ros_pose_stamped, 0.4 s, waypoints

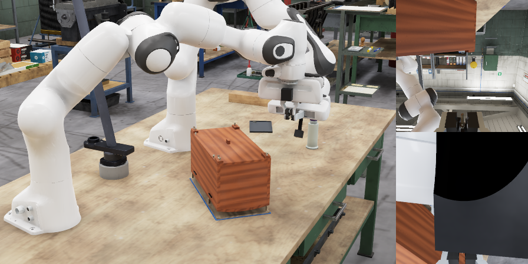R 546 211 246, 0 0 -100, 99 10 0, 6. L 546 230 222, -4 -99 -15, 100 -4 0, 10. Camera 1131 -1455 757, -46 83 -32, 88 48 -1
right_pose: {position: {x: 0.5456, y: 0.2109, z: 0.2460}, orientation: {x: 0.670, y: 0.742, z: 0.000, w: 0.001}}
right_gripper: {position: 0.0061}
left_pose: {position: {x: 0.5456, y: 0.2296, z: 0.2215}, orientation: {x: 0.546, y: 0.527, z: -0.469, w: 0.452}}
left_gripper: {position: 0.0097}

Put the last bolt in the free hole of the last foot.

right_pose: {position: {x: 0.5485, y: 0.1537, z: 0.2483}, orientation: {x: 0.812, y: 0.584, z: 0.001, w: 0.000}}
right_gripper: {position: 0.0001}
left_pose: {position: {x: 0.4997, y: 0.3217, z: 0.2190}, orientation: {x: 0.643, y: 0.616, z: -0.329, w: 0.314}}
left_gripper: {position: 0.0099}
